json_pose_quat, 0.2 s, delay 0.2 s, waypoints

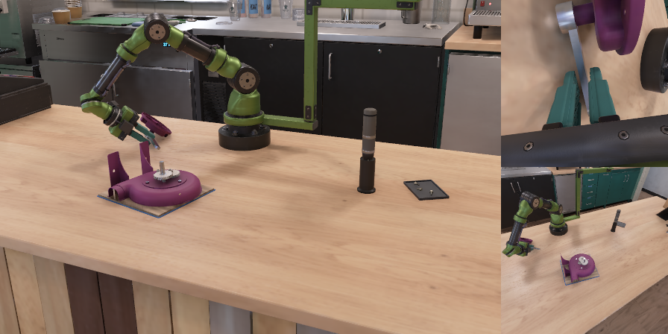R 145 -277 27, -59 50 -64, -43 47 77, 15. Camera 1647 825 614, -84 -41 -36, -43 90 -2
{"arm": {"position": [0.145, -0.277, 0.027], "rotation": [0.192, 0.347, -0.836, -0.380], "gripper": 0.015}}

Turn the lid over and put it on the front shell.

{"arm": {"position": [0.141, -0.274, 0.023], "rotation": [0.191, 0.349, -0.836, -0.378], "gripper": 0.000}}
